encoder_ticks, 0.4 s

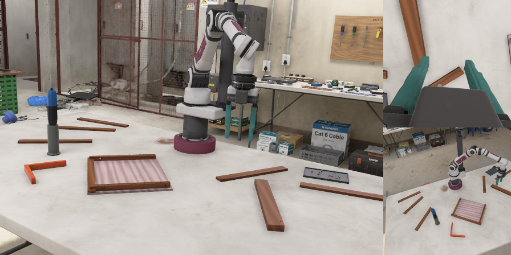R joints -48 39 72 -24 82 3, 326 357 185, 0 -1 -100, 37 -93 1, 55. Camera 1323 849 468, -81 -53 -24, -56 83 5
1505,2496,2869,1780,2980,2077,55

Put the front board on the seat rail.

1450,2667,2709,1788,2956,2078,55
